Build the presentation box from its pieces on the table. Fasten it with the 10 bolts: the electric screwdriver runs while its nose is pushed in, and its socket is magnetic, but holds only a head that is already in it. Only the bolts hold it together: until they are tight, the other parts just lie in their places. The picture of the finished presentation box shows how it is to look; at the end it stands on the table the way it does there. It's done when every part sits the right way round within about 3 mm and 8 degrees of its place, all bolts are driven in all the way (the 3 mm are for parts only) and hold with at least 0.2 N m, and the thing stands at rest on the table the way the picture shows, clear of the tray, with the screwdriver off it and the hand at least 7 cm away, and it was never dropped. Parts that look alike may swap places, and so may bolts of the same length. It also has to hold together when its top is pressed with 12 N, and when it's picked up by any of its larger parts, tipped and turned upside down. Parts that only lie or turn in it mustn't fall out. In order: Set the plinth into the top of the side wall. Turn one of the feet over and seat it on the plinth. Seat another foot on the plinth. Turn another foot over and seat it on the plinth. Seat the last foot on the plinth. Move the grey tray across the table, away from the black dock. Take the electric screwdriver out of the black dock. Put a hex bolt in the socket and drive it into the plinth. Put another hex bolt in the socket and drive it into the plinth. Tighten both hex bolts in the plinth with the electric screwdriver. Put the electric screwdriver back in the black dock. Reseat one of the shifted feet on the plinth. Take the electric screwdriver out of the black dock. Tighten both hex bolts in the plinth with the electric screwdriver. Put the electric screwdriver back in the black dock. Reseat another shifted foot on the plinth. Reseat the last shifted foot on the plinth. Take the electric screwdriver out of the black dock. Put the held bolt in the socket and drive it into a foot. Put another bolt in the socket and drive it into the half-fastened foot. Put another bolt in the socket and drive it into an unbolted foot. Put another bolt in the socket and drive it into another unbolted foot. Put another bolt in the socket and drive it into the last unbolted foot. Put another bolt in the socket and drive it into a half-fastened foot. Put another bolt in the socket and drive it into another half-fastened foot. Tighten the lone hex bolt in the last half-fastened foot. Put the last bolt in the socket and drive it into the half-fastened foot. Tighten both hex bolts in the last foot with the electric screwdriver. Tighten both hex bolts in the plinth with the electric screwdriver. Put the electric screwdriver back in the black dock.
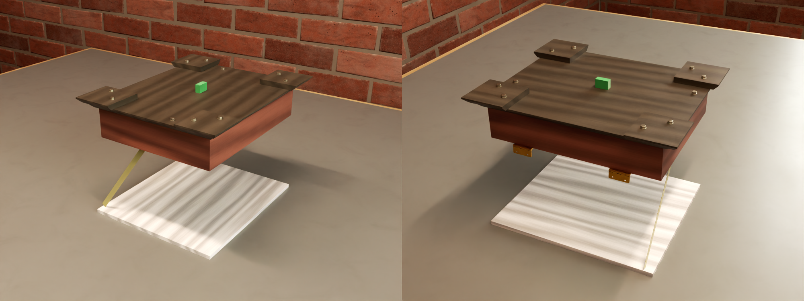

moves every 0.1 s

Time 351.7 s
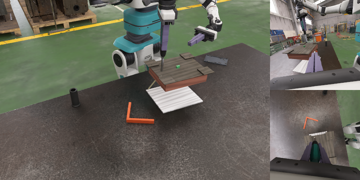C537 R532620487500600500491500600027e462571508 L578650559427514433433500574002e630626678

R511485519500484500500
R516489529499476500500e509491501
R521492536500469500500
R525494541500464500500
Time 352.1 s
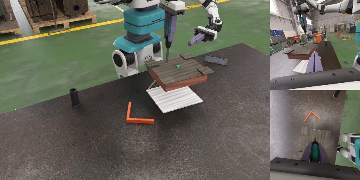C537 R540615501500600500452500588027e466567509 L577650559427514433433500574002e630626678

R527496542500462500500
R527497542501462500500
R527496542501463500500
R527494542500463500500
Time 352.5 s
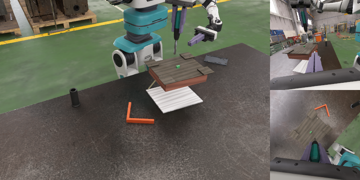C537 R552614519500600500412500547027e478565509 L578650559427514433433500574002e630626678

R527494543500462500500e532492506
R526495545501462500500
R526496547501463499500
R525497547501463499500
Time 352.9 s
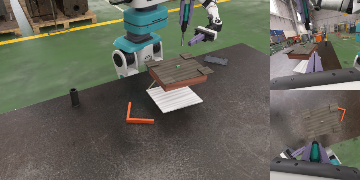C537 R563612540500600500400500490027e494562512 L578650559427514433433500574002e630626678

R525496545500463500500
R525495541500463500500
R522498535501468499500
R518501528501475499500
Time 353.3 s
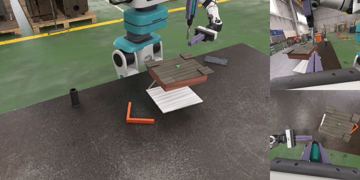C537 R573611557500600500419500442027e510562519 L578650559427514433433500574002e630626678

R512502518500483499500
R507503510500491499500
R503502504
hold
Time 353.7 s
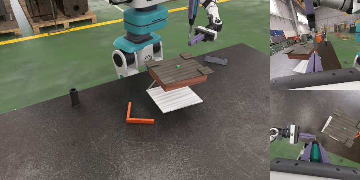C537 R576613560500600500427500432027e515563522 L578650559427514433433500574002e630626678

R500499500500500500500
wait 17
R500500499
R501502498
R501505498
R502507498
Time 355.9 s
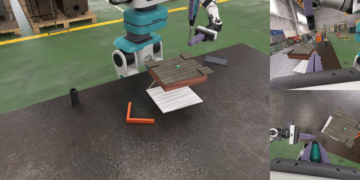C537 R577614560500600500426500432027e514563521 L578650559427514433433500574002e630626678

R501508498 L500499500
R500507499
R500506500
R500506500
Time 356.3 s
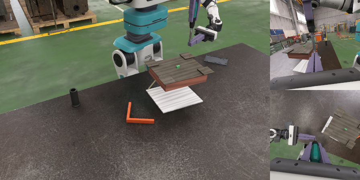C537 R577617559501600500427501432027e514565521 L578651559427515433433500574002e630626678

R500506499
R500506499
R499506500
hold
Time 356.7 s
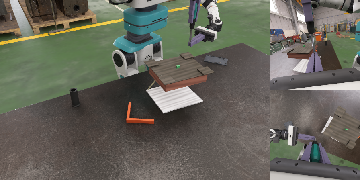C537 R577618559501600500426501432027e514565520 L578651559427515434433500574002e630626677

hold
R500503500
R500501500
R500500501 L500498500
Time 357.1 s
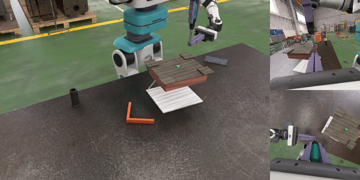C537 R577618559501600500427500432027e514565520 L578651559427515434433500574002e630626677

R500498501
R500497501
R500498501
hold
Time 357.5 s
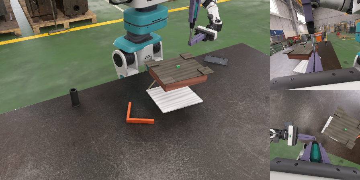C537 R577617559500600500426500432027e515565521 L578650559427514433433500574002e630626678

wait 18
L500500500500500500514
L500500500500500500511
hold
hold
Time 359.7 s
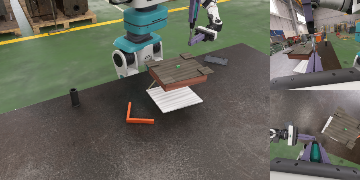C537 R577617559501600500427500432027e515565521 L578650559427514434433500574010e630626678

hold
hold
hold
R500498500 L500500501
R501496500 L502499502
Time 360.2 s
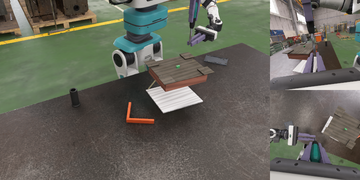C537 R577617559500600500426500432027e515565521 L578650559427514433433500574013e630626678

R501493500 L505500504502500500500
R500490500500499500500 L509503507505500500496
R500490498500494500500 L515507512510499500500
R501492496500486500500e496489503 L520513515517497499500
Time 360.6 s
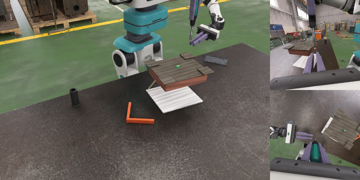C537 R577613559500600500432501427027e515563521 L583652563428522435432491573007e631622680

R501495492500476500500 L524517517523495499500
R500499487500466500500e496501497 L526521519528493499500e511467506
R500502484500458500500e494501495 L528523519530491499500
R500502483500454500500e493499496 L530524519530489498500
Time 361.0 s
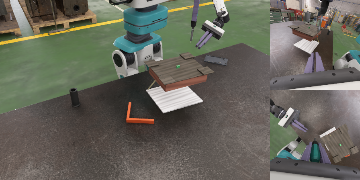C537 R578613553500600500480500402027e513562521 L595662571436549442424465555007e636609683

R501502484499453499500 L529524519529488497500
R501502484499453499500 L528524519528486496500
R500503483500452500500e495501496 L529525519528484495500
R500503483500452501500 L530525519527483495500
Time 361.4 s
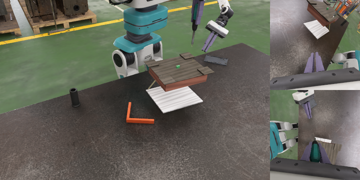C537 R578615545500600500550500414027e510564519 L608673580451575456413454518007e638601682

R501502484500453500500e496504497 L531525519525482494500
R501503484500452500500 L531525520524480493500
R501502483499452500500 L531523521523479491500
R500502482499452500500e494498497 L531521521522479490500
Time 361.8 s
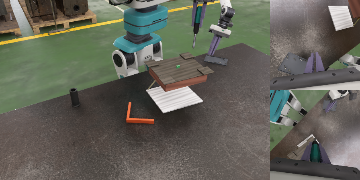C537 R579616538500600500595500469027e509567517 L622683589472593475409466476007e639598678

R499502482500452500500 L531521522520478489500
R499502483500452500500 L530521522519478488500
R500503484500453500500 L526520520516480489500
R500503483500453500500 L523517515512483490500
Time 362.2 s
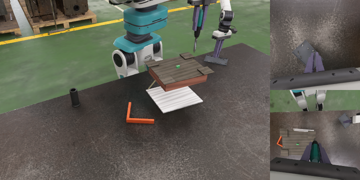C537 R579618530500600500591500540027e507568515 L634692598493600495419491442007e640597672

R500502484499452500500e498501499 L516513511508489492500
R500502485499453500500e497493501 L508510506504494495500
R501502486499458500500 L504506502
R500505488500466500500
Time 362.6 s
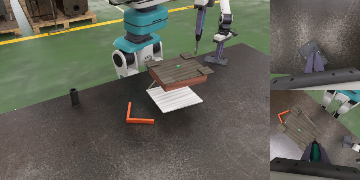C537 R579619524500600500547500588027e506568515 L638696600500600500424499435007e640598669

R499507492500476501500 L500500500501500500500
R499505496499487500500
R499502499499494500500
R499500501500498500500
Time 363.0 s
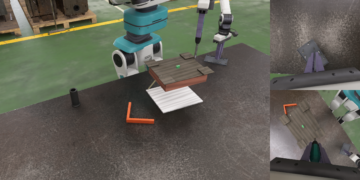C537 R578621522500600499530501596027e505570514 L638696600500600501424500435007e640598668

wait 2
R500499500
hold
R501500500
hold
R500501500
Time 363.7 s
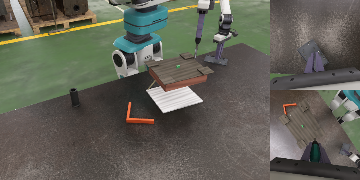C537 R579622522500600500530500595027e506571514 L638696600499600501424500435007e640598668

R500502500
R500502500
R500502500
hold
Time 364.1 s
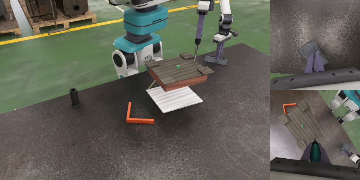C537 R579623522500600500530501595027e506571514 L638696600499600501424500435007e640598668

R499500500
hold
hold
R500500500
hold
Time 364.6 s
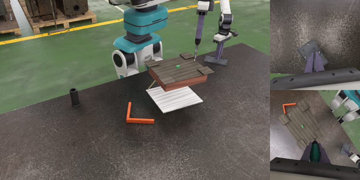C537 R578623522500600500530500595027e505571514 L638696600499600501424500435007e640598668

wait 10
R500499500
hold
hold
hold
hold
hold
hold
hold
hold
hold
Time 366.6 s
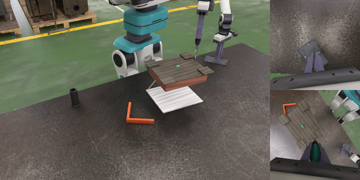C537 R578623522500600500530500595027e505571514 L638696600499600501424500435007e640598668

hold
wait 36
L500501499
R500498500 L501502499
R499497500 L503504498500499500500
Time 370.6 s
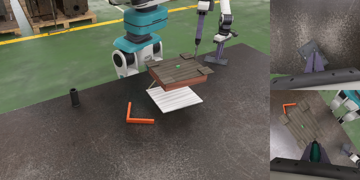C537 R578623522500600500530500595027e505571514 L638697600499600501424500435007e640598668

R498496501 L504506496
R497497502 L504507494500499500500
R495498502 L504507495e500500493
R495499501 L503507497499499500500
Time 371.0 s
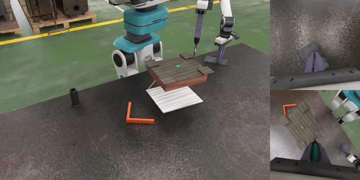C537 R577622523500600499530501595027e504571513 L640700598499600501425500434007e640599665

R497500500 L502506499
L500505500
R499500500 L500504500
R499501500 L501503500
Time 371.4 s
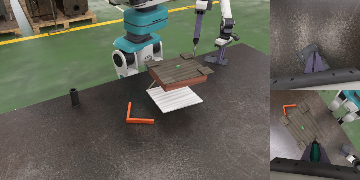C537 R576622523500600500530500595027e503571513 L640702597499600500425499434007e640600664

R500502500
R501502500
hold
R501501500
hold
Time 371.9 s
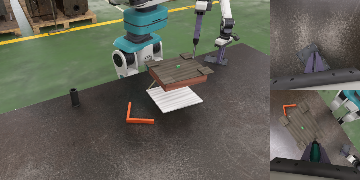C537 R576623523500600499530501595027e504571513 L640702597499600500425499434007e640600664

R500501500
hold
hold
hold
R502500500
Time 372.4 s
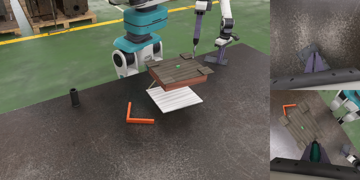C537 R576623523500600499530501595027e503571513 L640702597499600500425499434007e640600664

R503499499
R502499501
R498499503
R497499502
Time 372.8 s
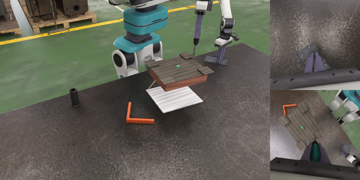C537 R576623523500600499530501595027e504571513 L640702597499600500425499434007e640600664

R498499497
R501500497
R504500500
R503500503
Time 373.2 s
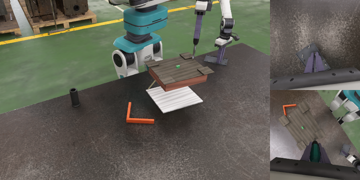C537 R577623523500600500530500595027e504571513 L641702597499600500425499434007e640600664

R499500503
R497499500
R499498496 L500501501
R502499498
